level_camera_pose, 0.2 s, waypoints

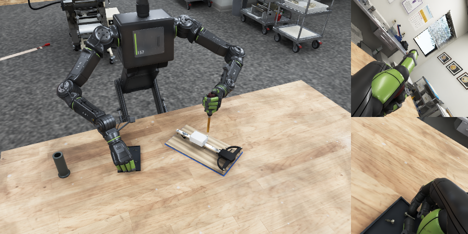R -176 908 796, 24 97 0, 43 -11 -90, 0, tips 18 36 105, 18 58 108, 6 44 74, -10 40 66, -21 39 60. L 96 634 917, -92 -9 -37, -38 8 92, 0, tips 66 -95 79, 22 -41 78, 5 -35 71, -11 -34 70, -29 -48 77. Base. Camera 907, 0 62 79, 100 -1 0
R456727449524597500543489410000t500500500i500500500m500500500r500500500l500500500 L524659479408491463462508592000t500500500i500500500m500500500r500500500l500500500 B500500500

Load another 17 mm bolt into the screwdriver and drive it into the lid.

R456728449523597500543489410000t501503499i501496498m500500498r500500498l500500498 L524658479408491463462508592000t498499502i500500497m500498496r500499496l500500499
